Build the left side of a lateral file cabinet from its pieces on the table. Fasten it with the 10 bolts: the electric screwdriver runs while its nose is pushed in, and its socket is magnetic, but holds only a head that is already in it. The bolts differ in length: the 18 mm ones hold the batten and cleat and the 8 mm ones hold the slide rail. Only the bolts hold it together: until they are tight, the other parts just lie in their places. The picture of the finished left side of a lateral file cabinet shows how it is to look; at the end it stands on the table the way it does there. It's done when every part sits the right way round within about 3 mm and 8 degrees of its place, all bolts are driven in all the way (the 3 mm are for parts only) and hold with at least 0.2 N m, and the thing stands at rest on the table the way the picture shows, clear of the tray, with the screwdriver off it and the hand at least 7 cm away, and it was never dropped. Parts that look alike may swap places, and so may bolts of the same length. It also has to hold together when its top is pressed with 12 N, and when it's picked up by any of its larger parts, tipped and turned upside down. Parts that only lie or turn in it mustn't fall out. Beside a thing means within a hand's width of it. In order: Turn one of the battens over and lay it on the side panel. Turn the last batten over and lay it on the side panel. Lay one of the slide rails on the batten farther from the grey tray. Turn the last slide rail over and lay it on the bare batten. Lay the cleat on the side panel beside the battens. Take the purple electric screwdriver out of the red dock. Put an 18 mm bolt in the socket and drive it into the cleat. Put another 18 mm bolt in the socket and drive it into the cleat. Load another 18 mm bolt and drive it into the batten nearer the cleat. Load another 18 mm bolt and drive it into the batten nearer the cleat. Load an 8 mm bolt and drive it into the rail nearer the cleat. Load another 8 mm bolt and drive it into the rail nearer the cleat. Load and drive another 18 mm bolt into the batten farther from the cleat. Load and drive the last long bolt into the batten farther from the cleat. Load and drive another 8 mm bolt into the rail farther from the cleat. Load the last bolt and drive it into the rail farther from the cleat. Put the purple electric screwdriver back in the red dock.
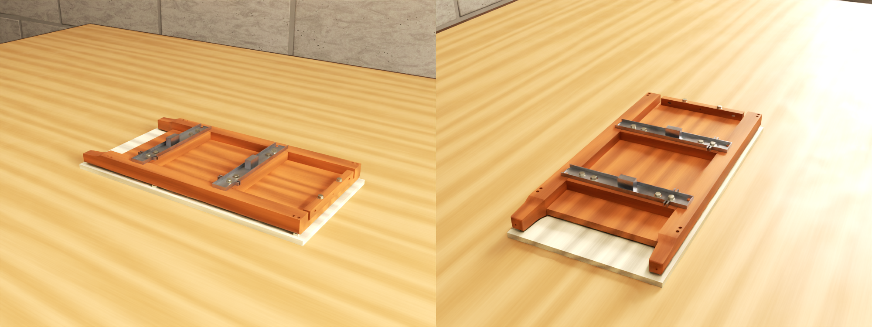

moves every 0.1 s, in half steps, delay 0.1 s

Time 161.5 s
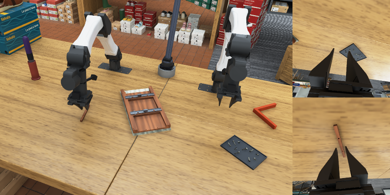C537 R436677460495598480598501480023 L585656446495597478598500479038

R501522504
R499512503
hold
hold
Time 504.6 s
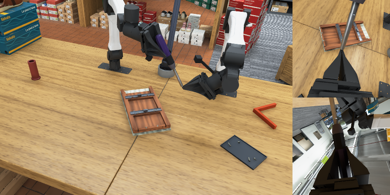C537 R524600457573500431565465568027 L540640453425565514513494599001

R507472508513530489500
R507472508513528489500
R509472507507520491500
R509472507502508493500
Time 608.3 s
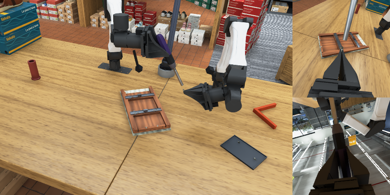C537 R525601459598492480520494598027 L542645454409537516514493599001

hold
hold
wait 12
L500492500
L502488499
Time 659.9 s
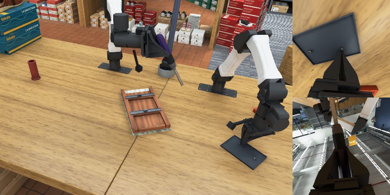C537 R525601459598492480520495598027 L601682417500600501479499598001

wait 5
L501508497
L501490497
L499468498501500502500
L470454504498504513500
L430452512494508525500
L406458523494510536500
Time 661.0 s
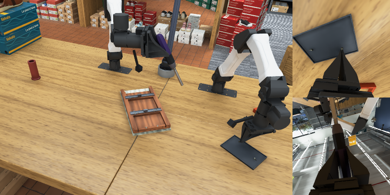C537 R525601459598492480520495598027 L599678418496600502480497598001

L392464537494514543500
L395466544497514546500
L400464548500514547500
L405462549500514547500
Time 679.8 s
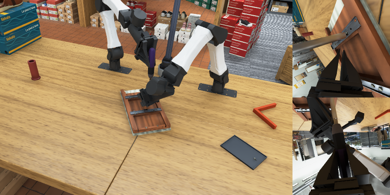C537 R512631487550540423585494552027 L498672480429560537544579457009

R511454494
R512456498
R512456498
R511454496
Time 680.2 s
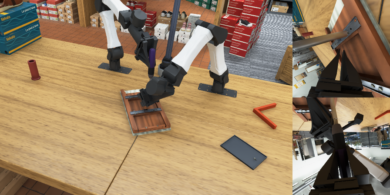C537 R512632489550539423585494552027 L498672480429560537544579457009

R510454492
R509456488
R508456487
R509458488
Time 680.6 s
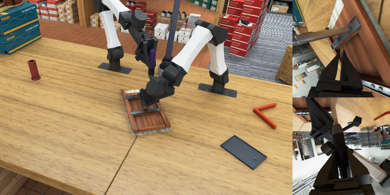C537 R512633490550539423585495552027 L498672480429560537544579457009

R510458488
R510454488
hold
hold
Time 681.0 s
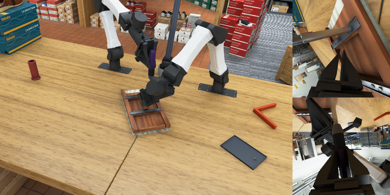C537 R512634490550539423585495552027 L498672480429560537544579457009

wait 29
L502510499
R509452488 L502514499
R504476494492500494500 L501516502
R497504503501500502500 L500516500
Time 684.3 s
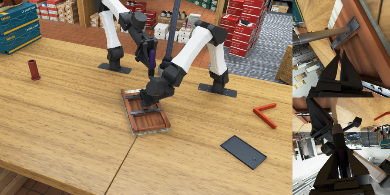C537 R512634490550539423585494552027 L498673480429560537544579457009

R490532514509500507500 L501516497
R481558524520500514500 L502516499
R472586535527500522500 L503518501499500498500
R466612548536500530500 L504520501499498496500
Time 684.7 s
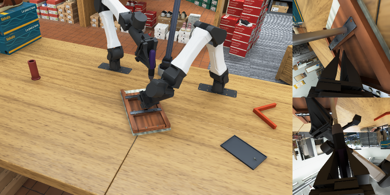C537 R512635490550540423585494553027 L498675480429560537545579457009

R458626553542502534500 L507524502500498494500
R453634557545500537500 L512530498499498490500
R451636558547500536500 L513536502498498488500
R453636559 L518542498497498486500
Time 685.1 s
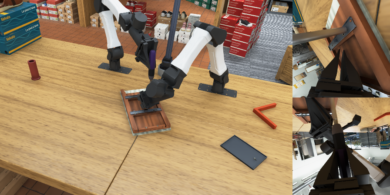C537 R512636491550540424585495553027 L498675480429560537545579457009

L520548497496496484500
R451636558 L522554501498498482500
R451636560 L525554498497496480500
hold
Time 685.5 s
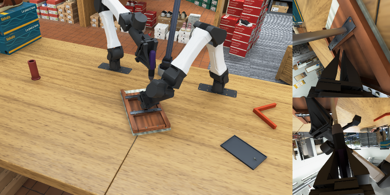C537 R512636490550540424585495553027 L498675480429561536545578457008

hold
R451636560
hold
R451636558
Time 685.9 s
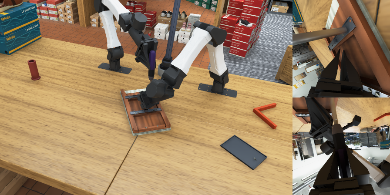C537 R512636491551540424585495553027 L498675480429561536545578457008

hold
hold
R451638560
hold
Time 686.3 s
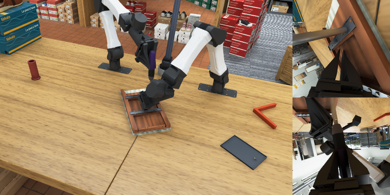C537 R512636490550540424585495553027 L498675480429561536545578457008

hold
hold
hold
hold
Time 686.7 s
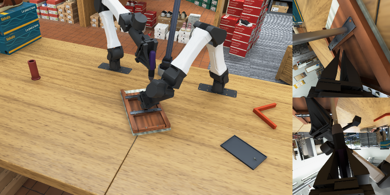C537 R512637490550540424585495553027 L498675480429561536545578457008

R451638558
hold
hold
hold
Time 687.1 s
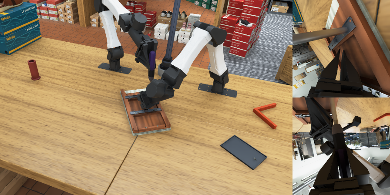C537 R512637490551540424585495553027 L498675480429561536545578457008

hold
hold
hold
hold
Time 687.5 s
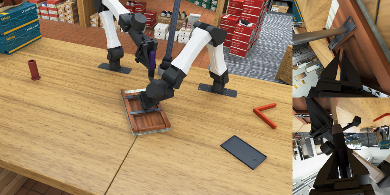C537 R512637490551540424584495553027 L498675480429561536545578457008

hold
hold
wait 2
R458614549541504530500
R473576531526504520500
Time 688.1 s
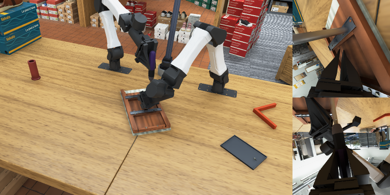C537 R512637490551540424584495554027 L498675480429561536545578457008

R483544517517504513500
R489518506506502506500
R494506502503502503500
R497506503
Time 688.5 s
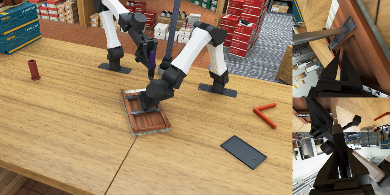C537 R512635490550539423585495553027 L498675480429561536545578457009

R490528508509502507500
R482564521521500516500
R468600535532500525500
R457632552544500533500
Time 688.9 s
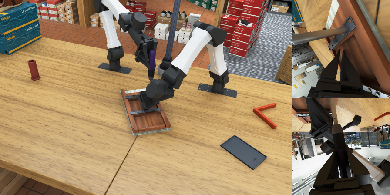C537 R512636490550539423585495552027 L498675480429561536545578457008

R451646558548500538500
R449644561548502538500
R449642559
hold
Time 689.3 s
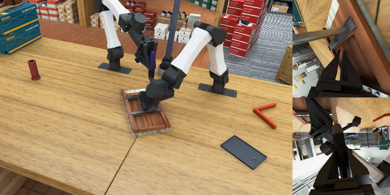C537 R512637491551540424584495554027 L498675480429561536545578457009

hold
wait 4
R453628553544502535500
R466588536532502525500
R480548520518502515500
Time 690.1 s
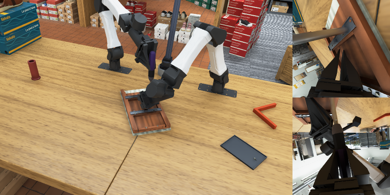C537 R512637490551540424584495553027 L498675480429561536545578457009

R491514505506504504500
R502480493494504496500
R508448482485502486500
R515416476474502482500
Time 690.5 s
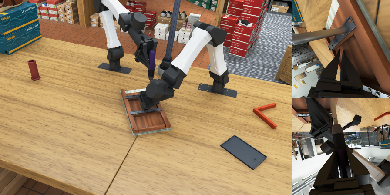C537 R512635490550538423585494552027 L498675480429561536545578457008

R520390474467500474500
R521366469461500469500
R527344469456500465500
R527330469453500464500
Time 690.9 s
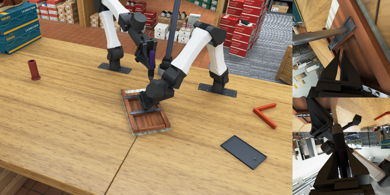C537 R512634490550538422585494552027 L498675480429561536545578457008

R524330472457500469500
R519350481468500475500
R510392492482500485500
R502430499492500494500
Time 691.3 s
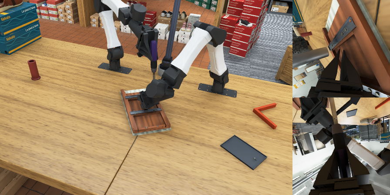C537 R514621488552529420585493552027 L498675480429561536545578457008

R499452503497500499500
R501460497497500499500
R506456494
R509450490
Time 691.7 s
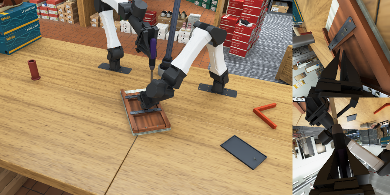C537 R512621490550538422585494552027 L498675480429561536545578457009

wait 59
L521546499496498484500
L513522500499498492500
L506494498501498496500
L504458488498496494500
L504434463497490492500
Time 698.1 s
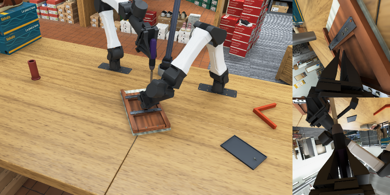C537 R512621490550539423585494552027 L498674480429560537544579458009

L504434422492478490500
L508456393493470487500
L520478383495466485500
R513442483482498485500 L530496381498466482500
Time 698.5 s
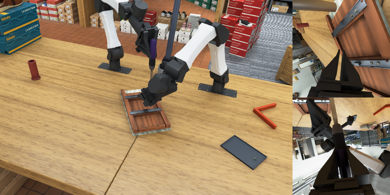C537 R512621490550539423585494552027 L499665468430566527556574463009

R528426471479492478500 L542510385501466480500
R543406455477484470500 L549516387501466480500
R557384439471476461500 L555516391501466480500
R560366430466470457500 L560512394502466482500
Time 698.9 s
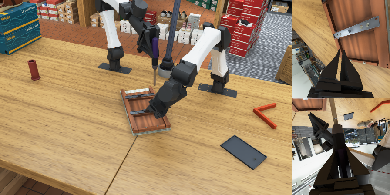C537 R516618487556534425582490557027 L506665444434574510571567477009

R557358427459464457500 L564510401502468482500
R544358427456460460500 L570508405502468482505
R527366433454458466500 L574508410504466482500
R511378441449456471500 L580510414504466482497
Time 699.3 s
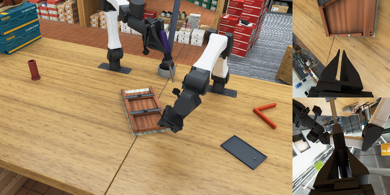C537 R526603473577510438563482575027 L518666424442582497582558494014

R495398451448456480500 L584510419504468482500
R484422461451460488500 L590510425504468482500
R477444472457466494500 L598512431505466483500
R479464484466474499500 L604512440507466483500
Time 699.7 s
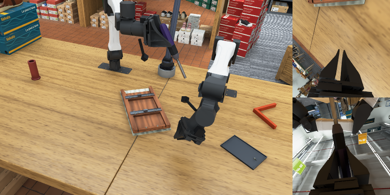C537 R526592462592489463536495593027 L534668408455588486587547514011

R487480492477482500500 L608512446507468483500
R492490496485490501500 L608510453507468483500
R499496498492494501500 L610512456507468483500
R502494499496496499500 L609512461507468483504
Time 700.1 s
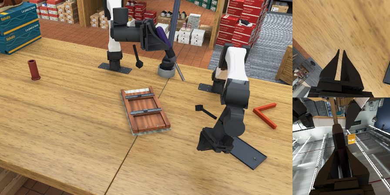C537 R524595459597489478522501597027 L555669396469593481586536535011

R499492498496500499500 L614512468507470485500
R501486502493500498500 L619512477509470484500
R498480501490500497500 L621510482509468484500
L619512489509468484500
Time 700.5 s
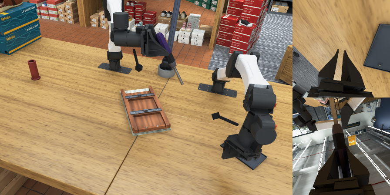C537 R525600459598492480520496598027 L577671389483596480580525554015

L616512497509470484500
L605512507510474486503
L584512517509478490500
L561520529514484493495
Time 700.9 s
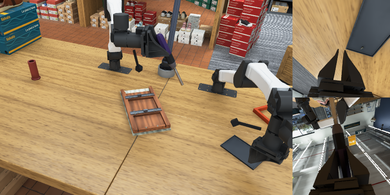C537 R525600459598492480519495598027 L599672388497599483570514570018

L531524540520490497500
L511518543519496500500
L501508538515498501500
L498506535515500501500
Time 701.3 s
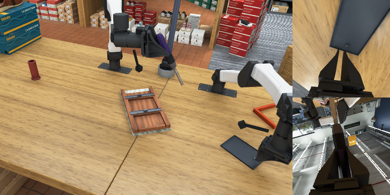C537 R525600459598492480519495598027 L607677395501600494565504576013

L499502520
hold
L499498504
hold
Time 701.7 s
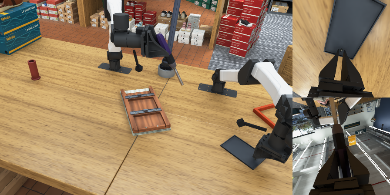C537 R525600459598492480519495598027 L607678399500600501565500576013

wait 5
L503500503
L504506505
L501510504
L503512501
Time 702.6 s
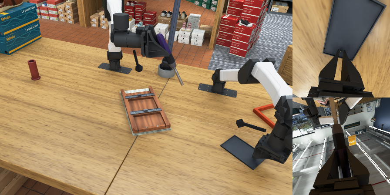C537 R525600459598492480519495598027 L607679400500600502565499576013

L504510501
L503508501
L504508501
hold
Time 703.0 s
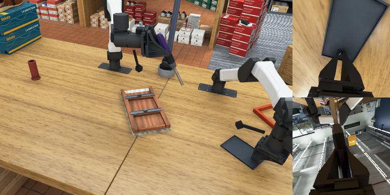C537 R525600459598492480519495598027 L607681400500600501565500576013

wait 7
L504506499499500498494
hold
L504506499
L502506499500500500500
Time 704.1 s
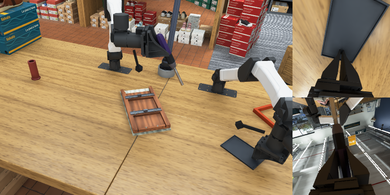C537 R525600459598492480519495598027 L607681400500600501565499576006

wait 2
L501500497499498498500
L499486498500494500500
L498476501500480500500
L490480501498456501500
L489492506499434498500
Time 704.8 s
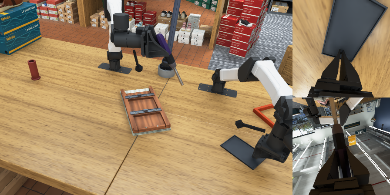C537 R525600459598492480519495598027 L606679400500600502560499580006

L488498513499426498500
L491496512499430498500
L491496510497440499500
L495498504497454499500
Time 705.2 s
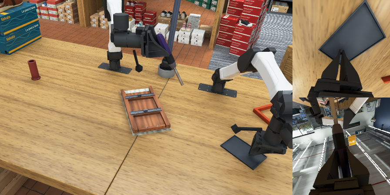C537 R525600459598492480519495598027 L604679402500600502518498598006

L500504506500468500500
L501508502500482500500
L499512503500492500500
L502510499
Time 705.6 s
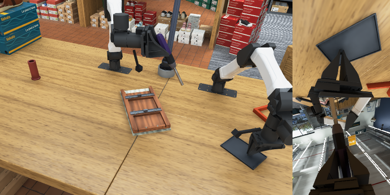C537 R525600459598492480519495598027 L603681403500600502494498600006

L497504499
L502504499497498499507
hold
hold
